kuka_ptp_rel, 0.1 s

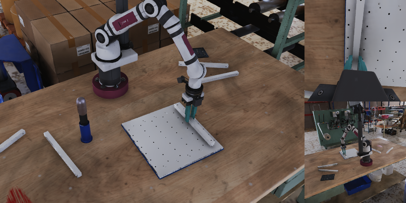R joints -22 45 97 -11 44 16, 398 160 33, 0 0 -100, -9 -100 0, 17. Camera 1101 -553 968, -61 45 -65, 57 82 3

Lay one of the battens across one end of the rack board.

PTP_REL {A1 0.00, A2 0.09, A3 -0.08, A4 0.01, A5 -0.02, A6 0.00}
GRIP(0.0)
